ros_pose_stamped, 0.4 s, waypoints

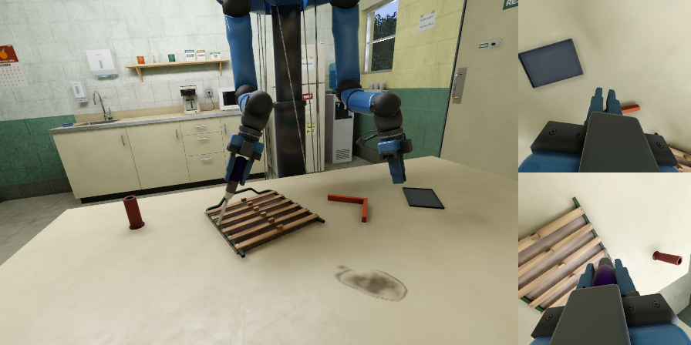R 557 -231 162, 21 -39 -90, 17 -89 42, 37. L 523 261 113, 19 18 -96, 70 -71 0, 11. Base. Camera 1224 -130 412, -94 -4 -33, -2 100 -8
right_pose: {position: {x: 0.5574, y: -0.2305, z: 0.1622}, orientation: {x: 0.969, y: 0.105, z: 0.084, w: 0.210}}
right_gripper: {position: 0.0370}
left_pose: {position: {x: 0.5229, y: 0.2612, z: 0.1132}, orientation: {x: -0.916, y: -0.377, z: -0.124, w: 0.050}}
left_gripper: {position: 0.0106}
base: {forward: 0.0000, left: 0.0000, turn_left: 0.000}

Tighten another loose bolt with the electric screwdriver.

right_pose: {position: {x: 0.5614, y: -0.2305, z: 0.1722}, orientation: {x: 0.968, y: 0.105, z: 0.088, w: 0.209}}
right_gripper: {position: 0.0271}
left_pose: {position: {x: 0.5234, y: 0.2615, z: 0.1131}, orientation: {x: -0.915, y: -0.381, z: -0.120, w: 0.046}}
base: {forward: -0.0002, left: -0.0003, turn_left: 0.000}
